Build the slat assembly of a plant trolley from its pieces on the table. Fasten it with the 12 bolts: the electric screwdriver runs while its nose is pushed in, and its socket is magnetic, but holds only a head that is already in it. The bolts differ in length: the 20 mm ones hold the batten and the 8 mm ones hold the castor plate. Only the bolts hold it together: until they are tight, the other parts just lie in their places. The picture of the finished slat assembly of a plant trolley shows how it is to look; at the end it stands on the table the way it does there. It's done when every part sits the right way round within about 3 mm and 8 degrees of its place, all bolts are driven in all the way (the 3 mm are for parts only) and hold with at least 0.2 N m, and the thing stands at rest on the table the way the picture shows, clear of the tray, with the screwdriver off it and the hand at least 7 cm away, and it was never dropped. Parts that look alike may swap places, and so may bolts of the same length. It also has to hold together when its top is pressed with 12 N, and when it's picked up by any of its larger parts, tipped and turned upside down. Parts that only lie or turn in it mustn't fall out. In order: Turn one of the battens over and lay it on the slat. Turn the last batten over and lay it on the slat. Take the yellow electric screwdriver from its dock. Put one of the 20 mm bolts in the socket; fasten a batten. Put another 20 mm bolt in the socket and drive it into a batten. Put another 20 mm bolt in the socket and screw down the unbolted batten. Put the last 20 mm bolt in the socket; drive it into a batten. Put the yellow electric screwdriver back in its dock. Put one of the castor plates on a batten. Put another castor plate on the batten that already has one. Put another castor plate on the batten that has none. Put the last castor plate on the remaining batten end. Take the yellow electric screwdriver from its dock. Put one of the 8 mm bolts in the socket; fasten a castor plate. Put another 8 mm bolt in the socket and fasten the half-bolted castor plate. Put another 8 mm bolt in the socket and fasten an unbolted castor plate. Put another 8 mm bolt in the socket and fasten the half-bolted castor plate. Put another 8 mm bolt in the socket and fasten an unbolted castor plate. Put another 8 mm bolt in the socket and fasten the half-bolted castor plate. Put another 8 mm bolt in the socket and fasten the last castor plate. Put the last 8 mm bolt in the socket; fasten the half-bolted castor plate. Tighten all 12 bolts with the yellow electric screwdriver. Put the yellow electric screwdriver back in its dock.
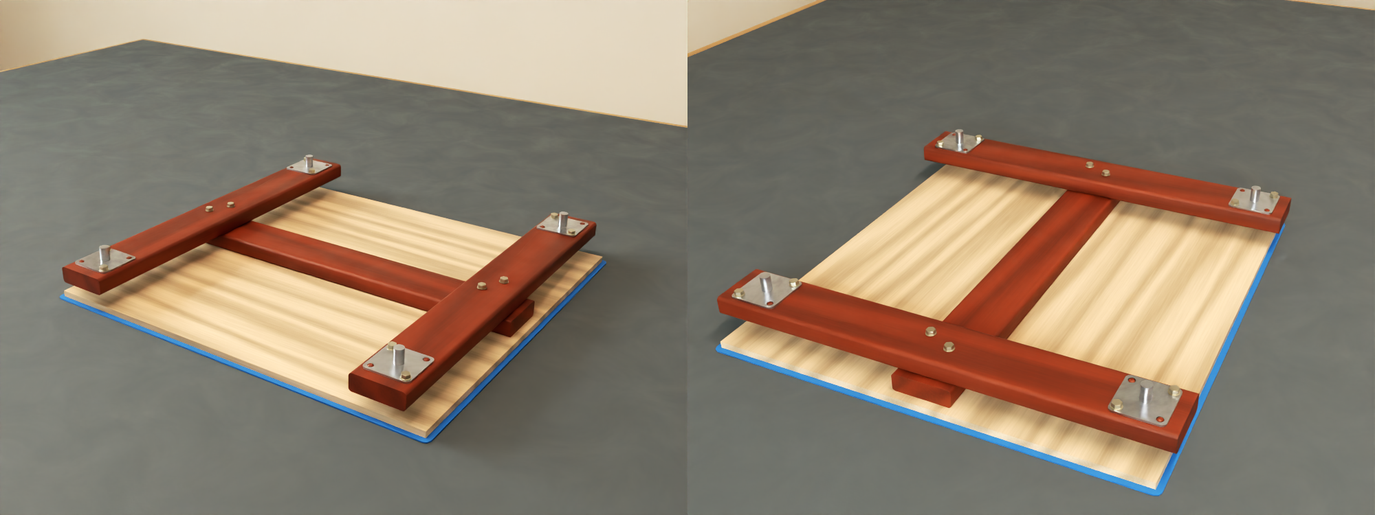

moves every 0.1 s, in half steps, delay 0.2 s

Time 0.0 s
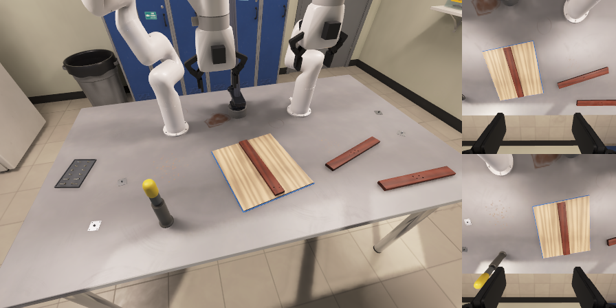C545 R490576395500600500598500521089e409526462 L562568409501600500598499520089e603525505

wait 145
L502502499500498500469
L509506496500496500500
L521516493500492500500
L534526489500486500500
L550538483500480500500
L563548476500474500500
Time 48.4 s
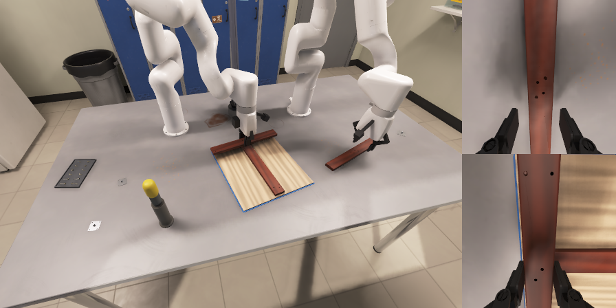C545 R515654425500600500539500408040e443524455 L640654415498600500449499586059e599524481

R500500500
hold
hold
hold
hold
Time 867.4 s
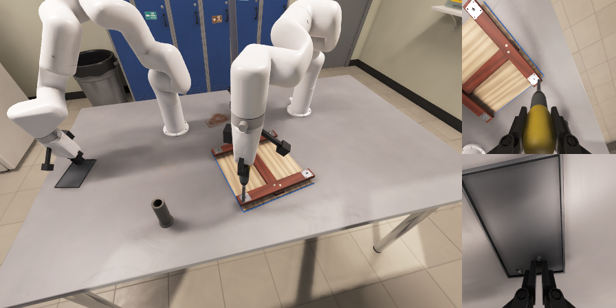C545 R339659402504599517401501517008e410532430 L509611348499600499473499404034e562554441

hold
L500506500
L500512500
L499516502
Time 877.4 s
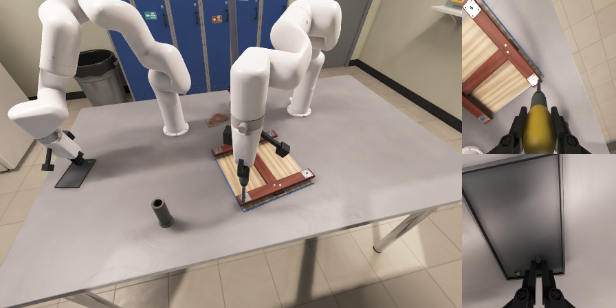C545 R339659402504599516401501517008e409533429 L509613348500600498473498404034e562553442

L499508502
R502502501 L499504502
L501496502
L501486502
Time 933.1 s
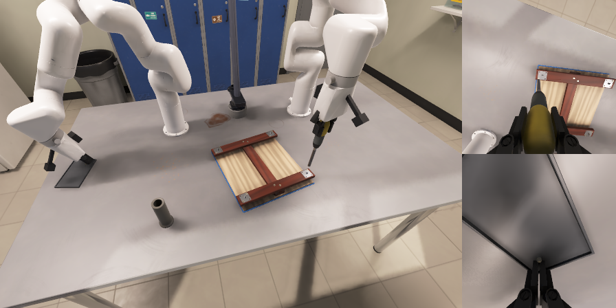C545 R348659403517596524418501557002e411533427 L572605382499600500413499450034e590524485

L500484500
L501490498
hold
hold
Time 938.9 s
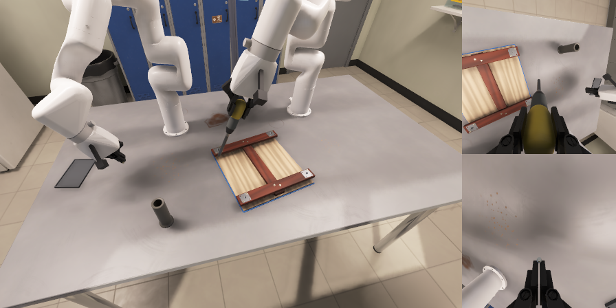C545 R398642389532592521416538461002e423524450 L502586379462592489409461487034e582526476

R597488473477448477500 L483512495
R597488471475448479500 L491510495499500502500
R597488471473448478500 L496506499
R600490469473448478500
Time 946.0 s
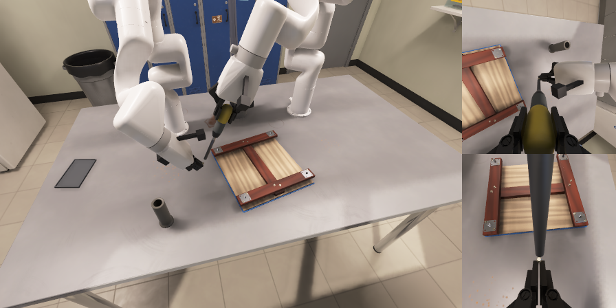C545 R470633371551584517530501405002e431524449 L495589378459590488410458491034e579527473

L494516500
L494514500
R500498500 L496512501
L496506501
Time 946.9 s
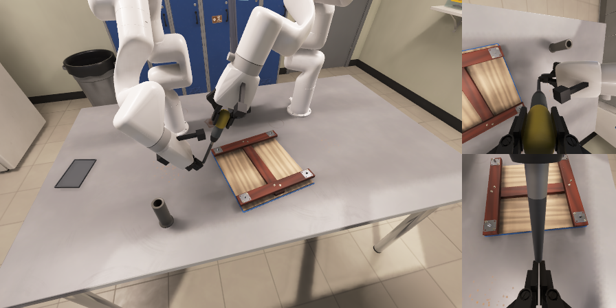C545 R470633371551584517530501405002e431524449 L493593378459590488410458491034e578528471

L498500499
hold
hold
hold
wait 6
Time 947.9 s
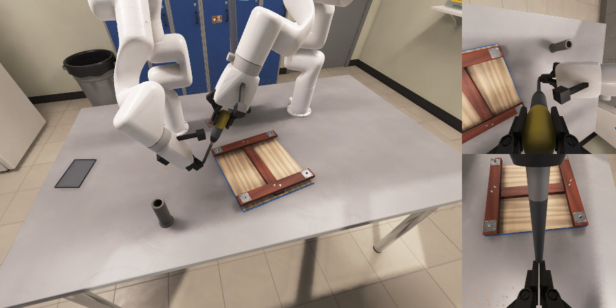C545 R470633371551584517530501405002e431524449 L493593378459590488410458491034e578528471

L500500500
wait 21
L500500500502496501500
L500500500508484502500
L499500502513470504500
L499500502521454506500
L500498500527442507500
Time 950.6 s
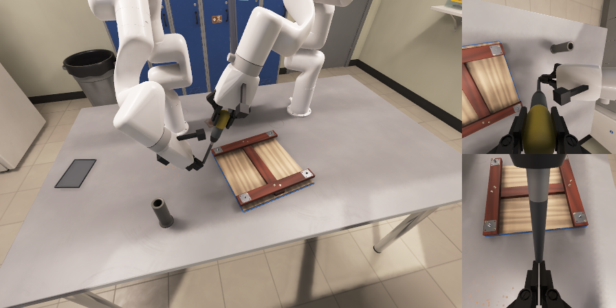C545 R470633371551584517530501405002e431524449 L493593378459590488411457482034e578528471

L500498500529436508500
L500498500531436508500
L499500502529436508500
L499500502529438508500
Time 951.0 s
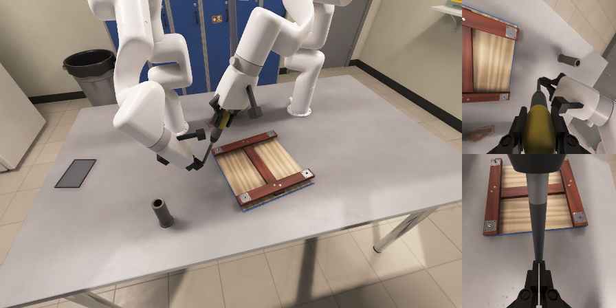C545 R470633371551584517530501405002e431524449 L493593378459590487432461438034e578528472

L499500502529438508500
L500500500526442509500
L498500499519458505500
R502502501 L496498499511476505500
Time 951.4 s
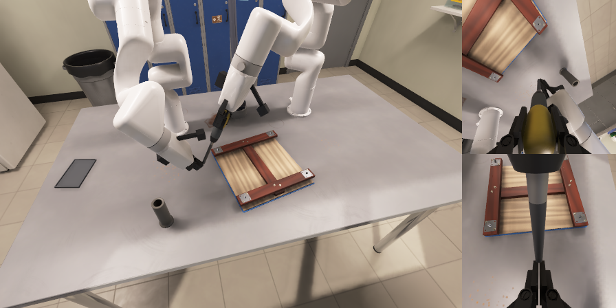C545 R470633371551584517530501405001e431524449 L493593378460591487472474408034e578528472

L501498498503492503500
R500500500 L500498500500502500500
L498496501498504499500
hold
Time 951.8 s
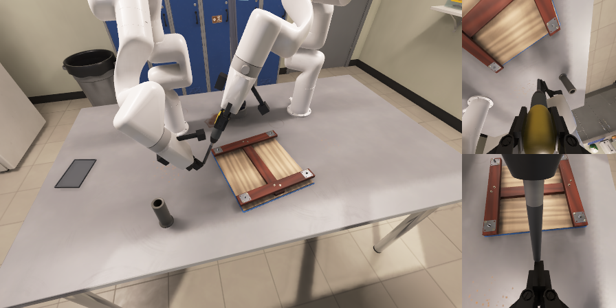C545 R470633371551584517530501405000e432524449 L492594378460591488486481403034e577528472

hold
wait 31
R500500500500500500514
R500500500500500500509
hold
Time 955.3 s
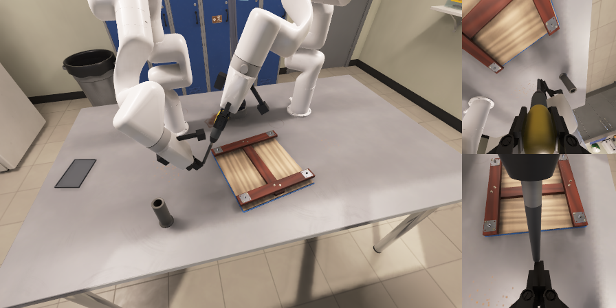C545 R470633371551584517530501405000e431524449 L492594378460591488485480403034e577528472

hold
hold
L500498500498498501500
R498500499 L500498500
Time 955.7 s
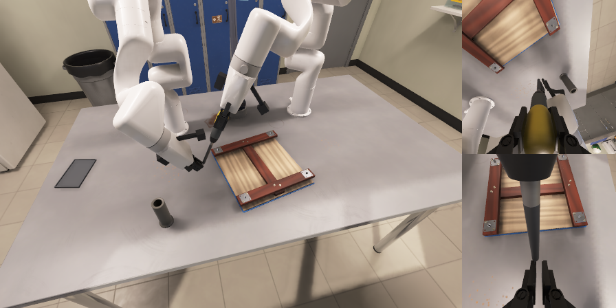C545 R470633371551584517530501405008e431524449 L492594378460591488485481403034e577528472

R496500499 L502496501500500500500
R490502497 L506492500
R485504496 L513490499501502498500
R481504495 L523488500499506496500
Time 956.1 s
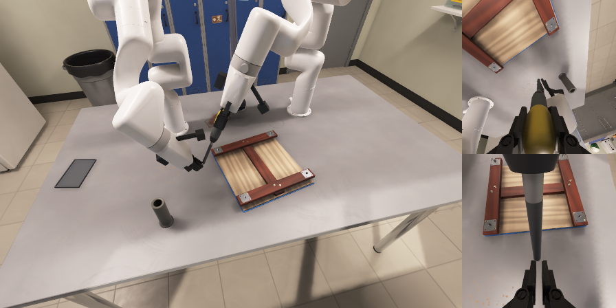C545 R470633371551584517530501405008e431524449 L492593378460591487485480403034e577528472

R481502493 L539490500498510493500
R483502493 L559492497496516491500
R488504497 L574500495495522488500
R492504498 L586510495494528484500
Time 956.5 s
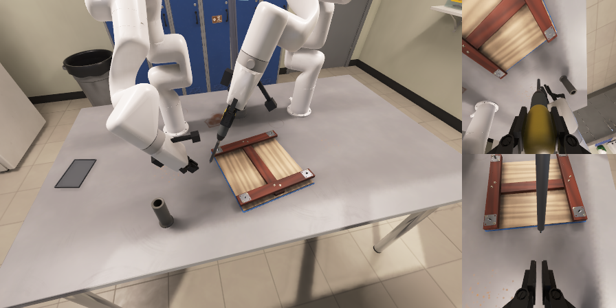C545 R466634369551584517530501405008e431524448 L499591378463592488479479404034e579527474

L598512492495530482500
L602514493495530482500
L605514494497532482500
L606510492497534482500
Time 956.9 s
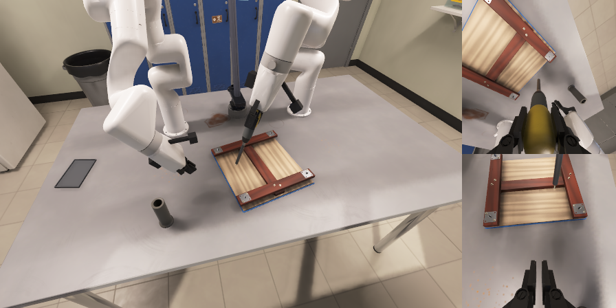C545 R464634369551584517530501405008e431524447 L518594377473596491457480412034e583526476

L604510491498532483500
L602512491500532484500
L602516493501532482500
L600516492500532484500
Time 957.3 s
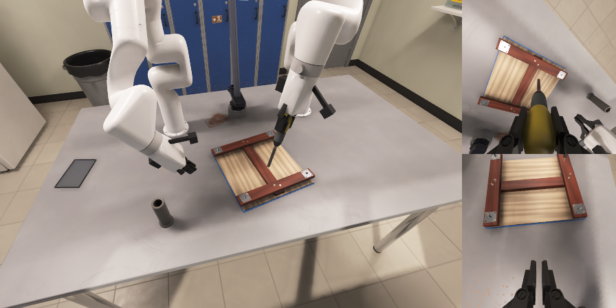C545 R464634369551584517530501405008e431524447 L541596375484598495435485426034e586525478

L591516494502530486500
L576520496503526488500
L556526499503520490500
L538528498502514492500
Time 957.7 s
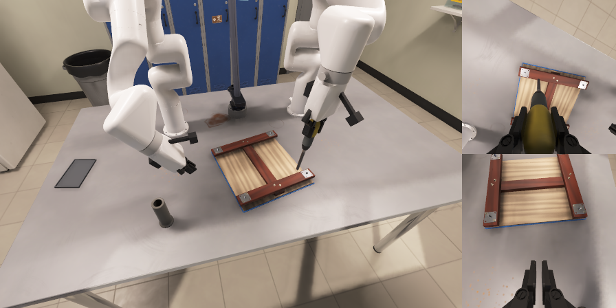C545 R464634369551584517530501405008e431524447 L562600374494600498418495444034e588525478

L519526499
L508524500
L502516499498500499500
L498510499
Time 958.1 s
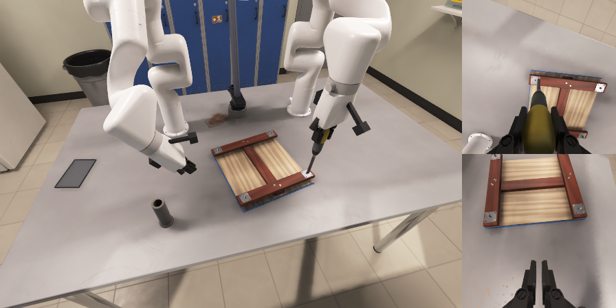C545 R464634369551584517530501405008e431524447 L569607373499600500413499451034e588525476

L498506499
hold
hold
hold
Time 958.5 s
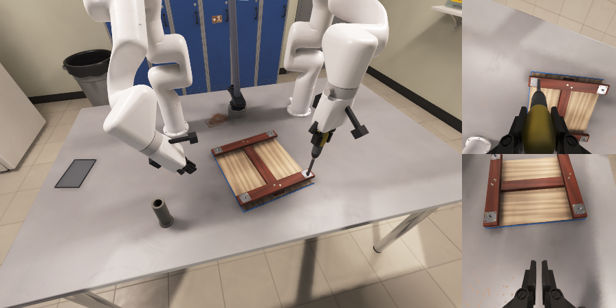C545 R464634369551584517530501405008e431524447 L569609373499600500413499451034e588525476

hold
hold
hold
hold
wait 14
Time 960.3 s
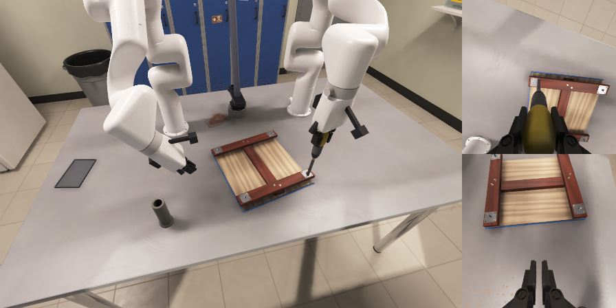C545 R464634369551584517530501405008e431524447 L569609373499600500413499451034e588525476

hold
hold
hold
hold
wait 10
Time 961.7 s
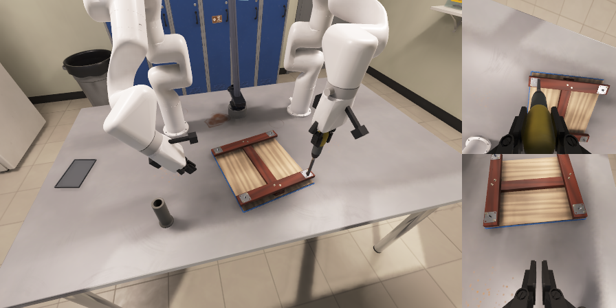C545 R464634369551584517530501405008e431524447 L569609373499600500413499451034e588525476

hold
hold
hold
hold
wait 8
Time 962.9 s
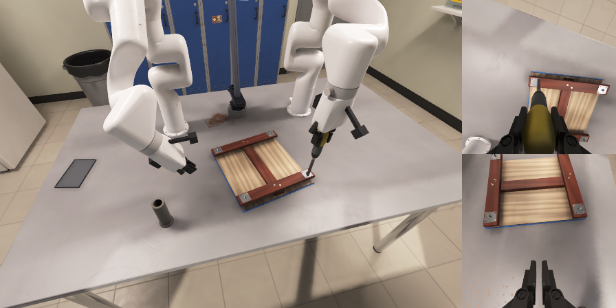C545 R464634369551584517530501405008e431524447 L569609373499600500413499451034e588525476

hold
hold
hold
hold
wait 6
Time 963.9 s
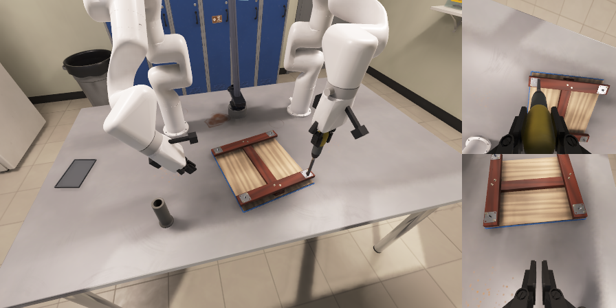C545 R464634369551584517530501405008e431524447 L569609373499600500413499451034e588525476

hold
hold
hold
hold
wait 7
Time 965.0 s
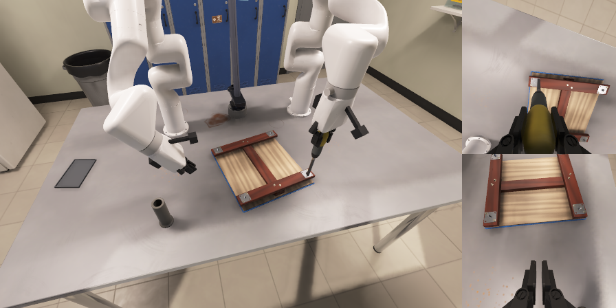C545 R464634369551584517530501405008e431524447 L569609373499600500413499451034e588525476

hold
hold
hold
hold
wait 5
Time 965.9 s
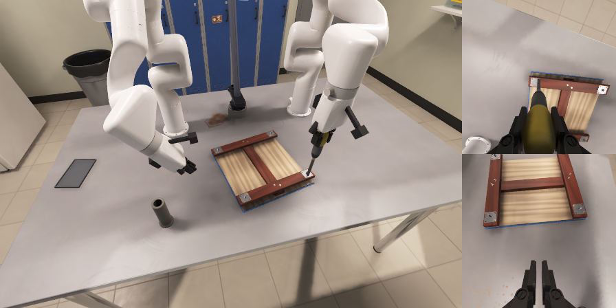C545 R464634369551584517530501405008e431524447 L569609373499600500413499451034e588525476

hold
hold
hold
hold
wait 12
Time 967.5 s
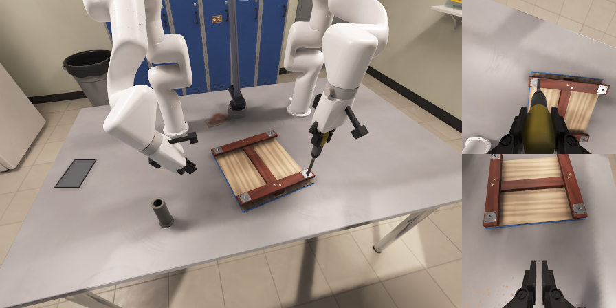C545 R464634369551584517530501405008e431524447 L569609373499600500413499451034e588525476

hold
hold
hold
hold
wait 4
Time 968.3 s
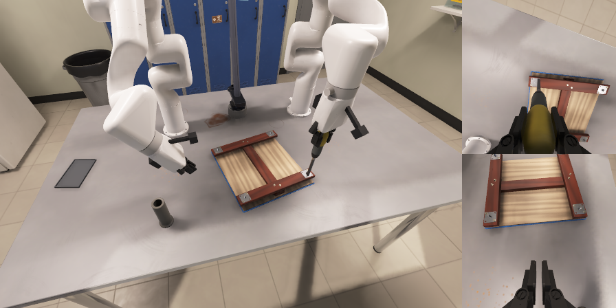C545 R464634369551584517530501405008e431524447 L569609373499600500413499451034e588525476

hold
hold
hold
hold
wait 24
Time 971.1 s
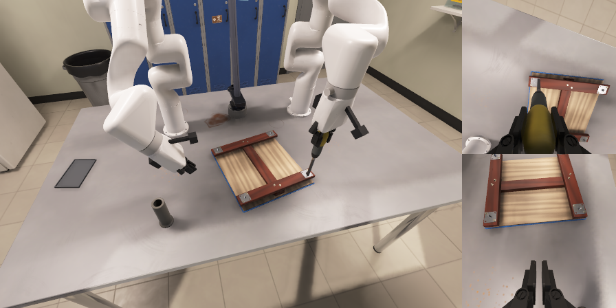C545 R464634369551584517530501405008e431524447 L569609373499600500413499451034e588525476

hold
hold
hold
hold
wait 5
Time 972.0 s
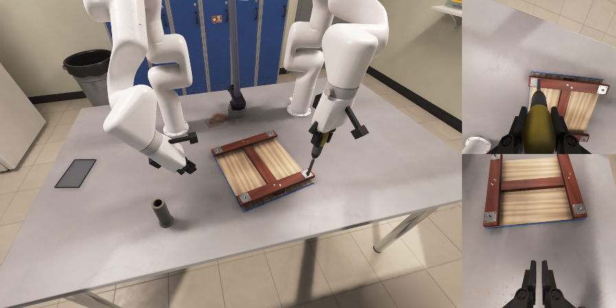C545 R464634369551584517530501405008e431524447 L569609373499600500413499451034e588525476

hold
hold
hold
hold
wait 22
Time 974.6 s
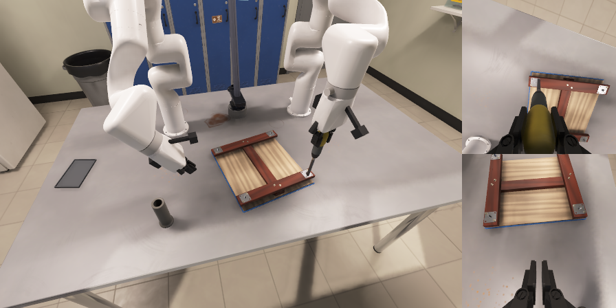C545 R464634369551584517530501405008e431524447 L569609373499600500413499451034e588525476

hold
hold
hold
hold
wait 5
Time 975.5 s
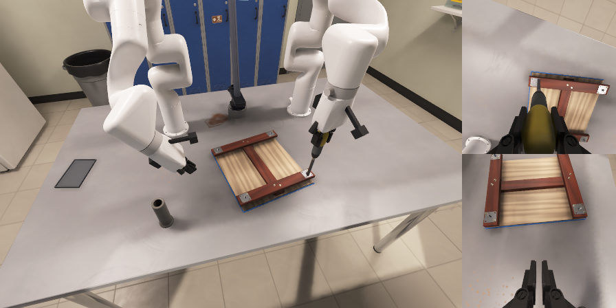C545 R464634369551584517530501405008e431524447 L569609373499600500413499451034e588525476

hold
hold
hold
hold
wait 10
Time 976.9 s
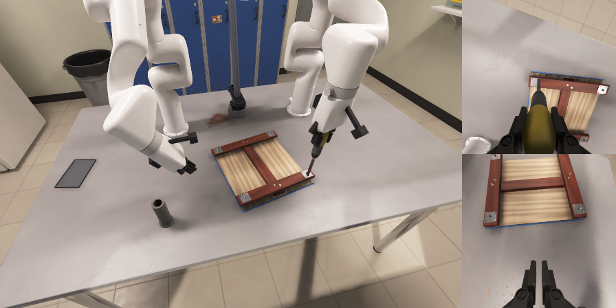C545 R464634369551584517530501405008e431524447 L569609373499600500413499451034e588525476

hold
hold
hold
hold
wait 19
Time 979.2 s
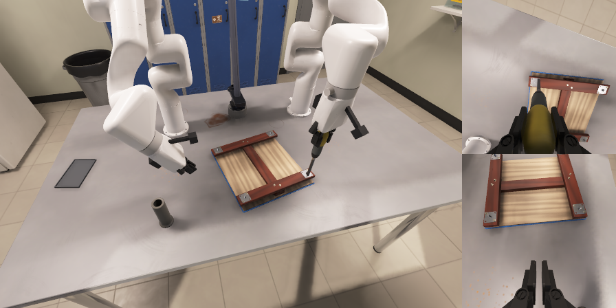C545 R464634369551584517530501405008e431524447 L569609373499600500413499451034e588525476

hold
hold
hold
hold
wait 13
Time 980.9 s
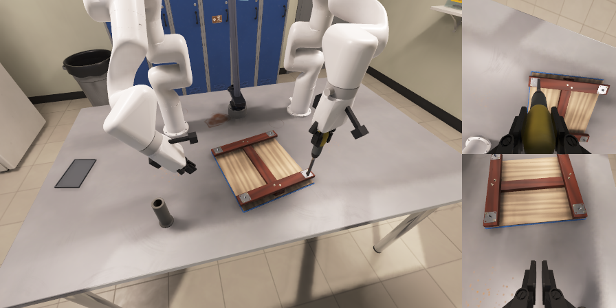C545 R464634369551584517530501405008e431524447 L569609373499600500413499451034e588525476

hold
hold
hold
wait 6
L499500502
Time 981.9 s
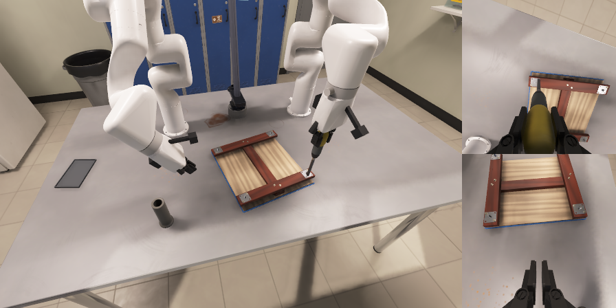C545 R464634369551584517530501405008e431524447 L569609373499600500413499451034e588525476

hold
L498498501
L498498501
L498500501
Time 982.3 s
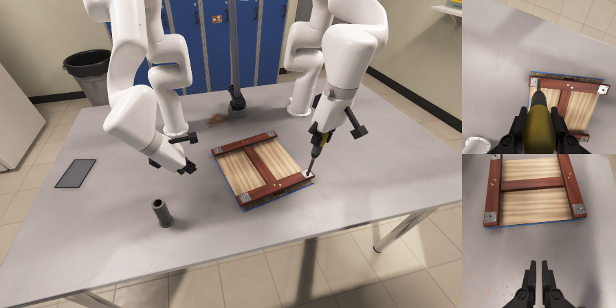C545 R464634369551584517530501405008e431524447 L569609374499600500413499451034e588525476

L499504502
L499504502
L499504502
L498502499
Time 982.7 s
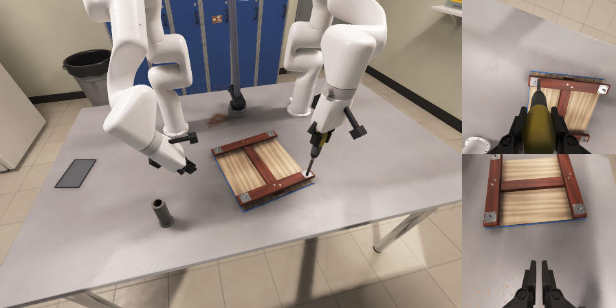C545 R464634369551584517530501405008e431524447 L569610374499600500413499451034e588525476

L498502499
hold
hold
hold
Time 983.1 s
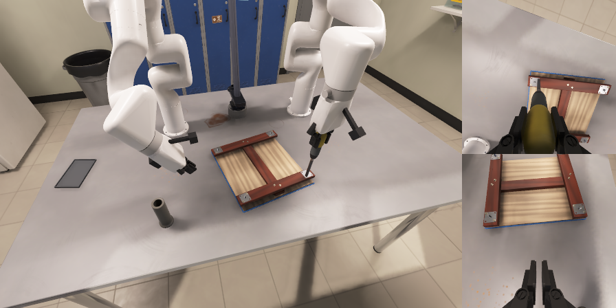C545 R464634369551584517530501405008e431524447 L568611374499600500413499451034e588525476

hold
hold
hold
hold
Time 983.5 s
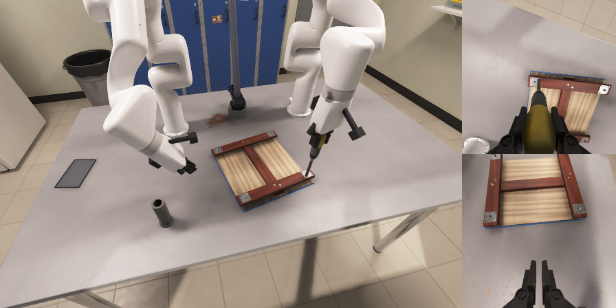C545 R464634369551584517530501405008e431524447 L568611374499600500413499451034e588525476

hold
hold
hold
hold
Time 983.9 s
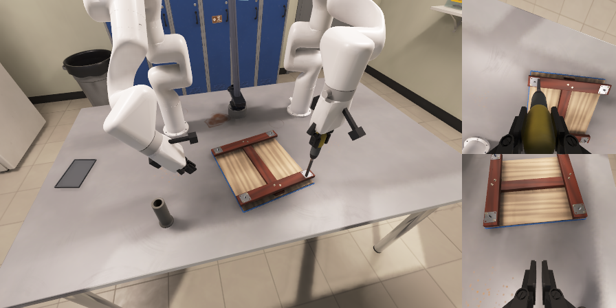C545 R464634369551584517530501405008e431524447 L568611374499600500413499451034e588525476

hold
hold
hold
hold
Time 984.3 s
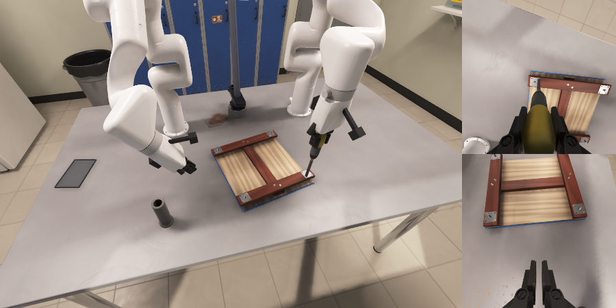C545 R464634369551584517530501405008e431524447 L568611374499600500413499451034e588525476

hold
hold
hold
hold
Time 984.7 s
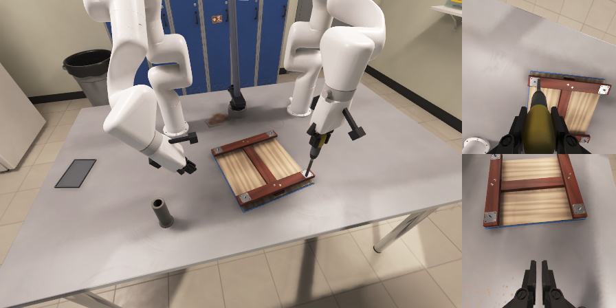C545 R464634369551584517530501405008e431524447 L568611374499600500413499451034e588525476

hold
hold
hold
hold
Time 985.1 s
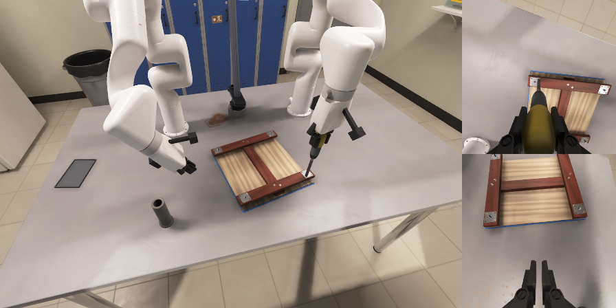C545 R464634369551584517530501405008e431524447 L568611374499600500413499451034e588525476

hold
L501500498
L501502498
L500504500
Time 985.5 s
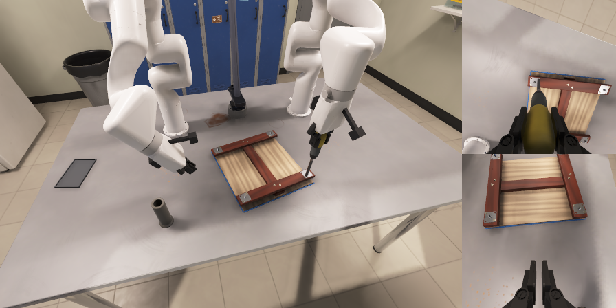C545 R464634369551584517530501405008e431524447 L568611374499600500413499451034e588525476

hold
L500504500
hold
hold
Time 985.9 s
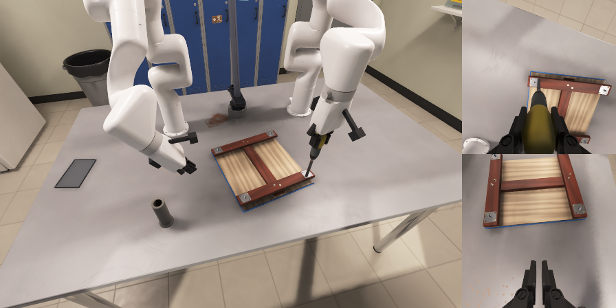C545 R464634369551584517530501405008e431524447 L568611374499600500413499451034e588525476

hold
hold
hold
hold
